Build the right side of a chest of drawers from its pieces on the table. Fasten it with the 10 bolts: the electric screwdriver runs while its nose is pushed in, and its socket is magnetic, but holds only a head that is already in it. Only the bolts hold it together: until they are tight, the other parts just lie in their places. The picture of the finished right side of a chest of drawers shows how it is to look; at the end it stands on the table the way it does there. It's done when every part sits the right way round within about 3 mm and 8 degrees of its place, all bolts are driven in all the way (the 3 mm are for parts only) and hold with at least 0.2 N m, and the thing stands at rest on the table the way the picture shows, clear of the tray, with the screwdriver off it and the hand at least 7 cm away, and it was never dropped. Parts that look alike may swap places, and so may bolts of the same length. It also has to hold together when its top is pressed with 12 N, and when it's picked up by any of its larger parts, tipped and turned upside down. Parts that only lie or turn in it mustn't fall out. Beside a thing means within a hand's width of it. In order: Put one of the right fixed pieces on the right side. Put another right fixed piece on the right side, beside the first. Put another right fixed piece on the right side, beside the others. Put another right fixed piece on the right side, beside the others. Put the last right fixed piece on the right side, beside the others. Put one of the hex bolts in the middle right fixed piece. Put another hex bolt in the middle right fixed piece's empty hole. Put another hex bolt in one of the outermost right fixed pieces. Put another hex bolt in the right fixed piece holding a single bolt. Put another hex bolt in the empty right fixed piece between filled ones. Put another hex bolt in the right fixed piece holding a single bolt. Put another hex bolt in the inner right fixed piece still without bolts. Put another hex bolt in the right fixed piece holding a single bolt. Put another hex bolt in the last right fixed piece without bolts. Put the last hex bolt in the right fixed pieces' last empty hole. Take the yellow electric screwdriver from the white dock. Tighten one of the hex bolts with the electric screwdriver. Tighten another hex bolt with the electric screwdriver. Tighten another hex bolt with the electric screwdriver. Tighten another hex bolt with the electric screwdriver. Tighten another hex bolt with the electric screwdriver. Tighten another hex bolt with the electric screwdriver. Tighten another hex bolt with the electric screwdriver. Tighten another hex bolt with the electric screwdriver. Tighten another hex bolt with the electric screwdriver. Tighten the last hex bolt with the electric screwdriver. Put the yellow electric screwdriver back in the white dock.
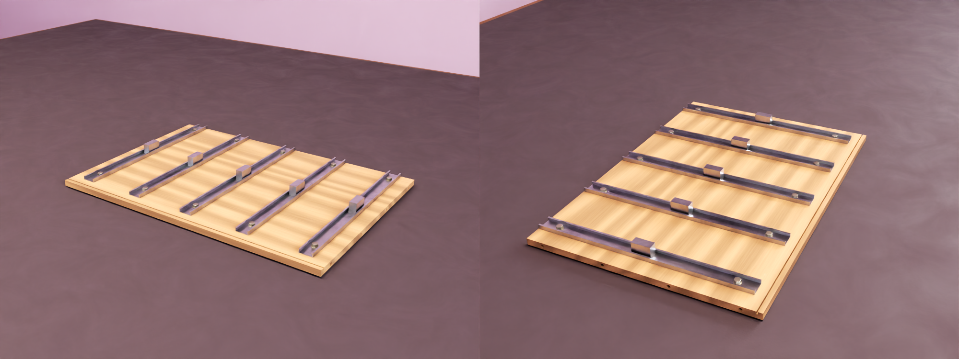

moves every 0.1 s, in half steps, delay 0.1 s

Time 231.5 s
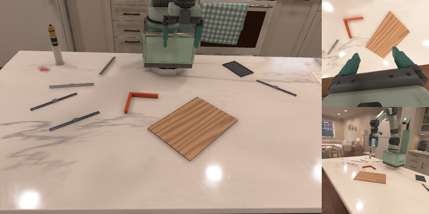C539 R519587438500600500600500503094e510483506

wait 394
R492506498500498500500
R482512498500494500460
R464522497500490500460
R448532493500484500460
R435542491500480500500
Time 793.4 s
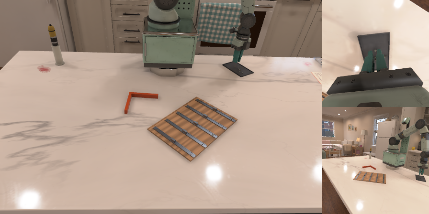C539 R610655547500600500582500557012e583519549

R500500500500488500500
R500502498500482500497
R500502498500480500500
R500502498500478500500
R500502500500476500500
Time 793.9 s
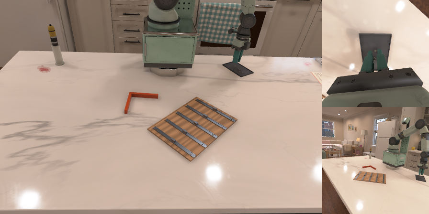C539 R610655547500600500573500568015e583520548

R500504500500474500500
R498504500500472500500
R498502500500472500500
R500502500500472500500
R500502500500468500500
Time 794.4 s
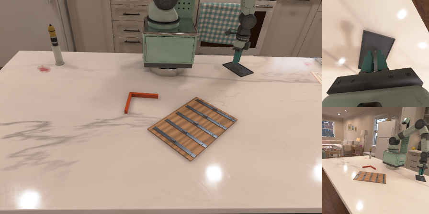C539 R610656547500600500554500584015e584520546

R500504498500468500500
R500504498500468500500
R500504500500466500500
R498502500500466500500
R500502500500464500500
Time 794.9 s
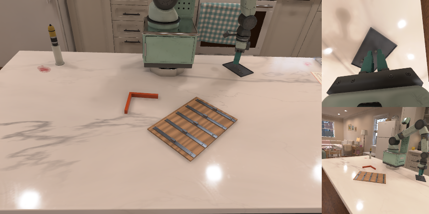C539 R610657547500600500525500597015e584521544

R500504500500464500500
R500506500500464500500
R502504500500462500500
R502502500500464500500
R500502500500464500500
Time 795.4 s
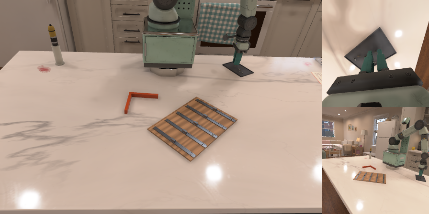C539 R610658547500600500491500600015e585522542

R498504500500462500500
R500504500500462500500
R500504500500464500500
R500504498500466500500
R500504500500466500500
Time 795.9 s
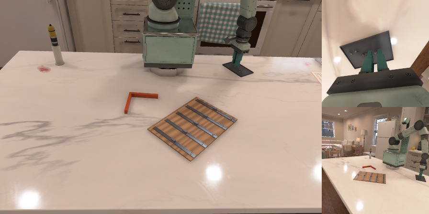C539 R610659547500600500457500590015e586523539

R502502500500466500500
R502502500500468500500
R500504500500468500500
R500504500500468500500
R500504500500470500500
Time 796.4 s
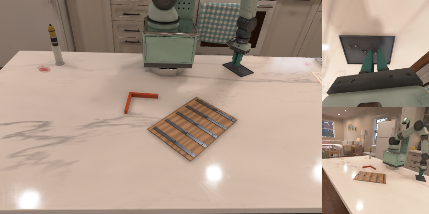C539 R610660547500600500431500572015e586524537

R500504500500472500500
R500502502500472500500
R498502502500474500500
R498502500500476500500
R500502498500478500500
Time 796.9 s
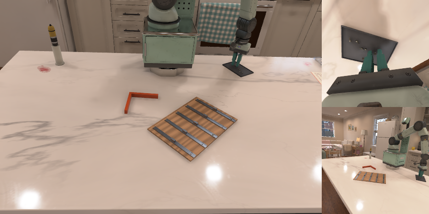C539 R610661547500600500415500552015e587525536

R502502500500480500500
R500502500500482500500
R500500500500486500500
hold
hold
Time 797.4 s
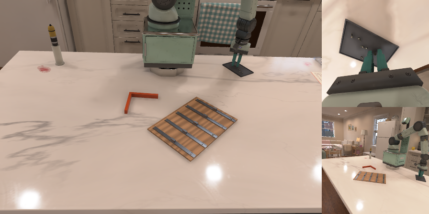C539 R610661547500600500407500538015e587525534

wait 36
R500500500500500500485
hold
hold
hold
hold
hold
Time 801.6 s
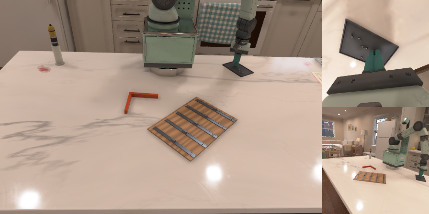C539 R610661547500600500407500538004e587525534

hold
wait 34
R500496498
R501490496
R499480485500496500500
R498472469500490500500
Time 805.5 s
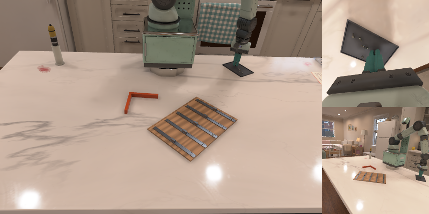C539 R610659546500600500407500537004e586524533

R497470446502482500500
R493468425500476500500
R488472410500472500500
R484478399500468500500
R474482399500468500500
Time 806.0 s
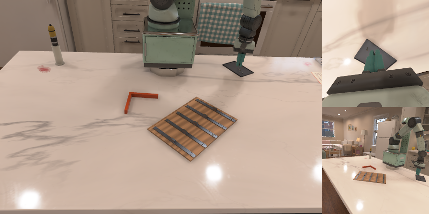C539 R608651528500600500402500518004e580518517

R467482401500468500500
R463488402500466500500
R460492398500466500500
R457494403500466500500
R454496409500466500500
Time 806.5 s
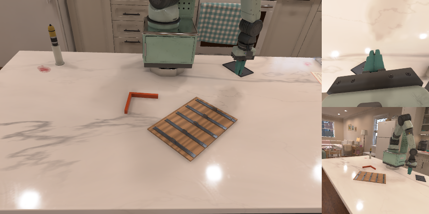C539 R598648500500600500401500486004e566515493

R443498411500466500500
R437500420500466500500
R430500422498464500500
R426502423500464500500
R424502425500464500500
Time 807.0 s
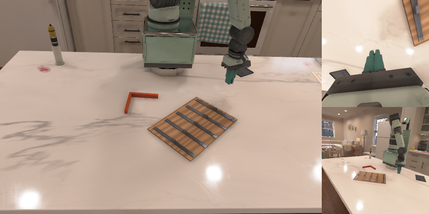C539 R581647478501600500411501454004e548515476

R421504428500464500500
R418504434500464502500
R414504439500464502500
R409506445500464500500
R409512448500464500500
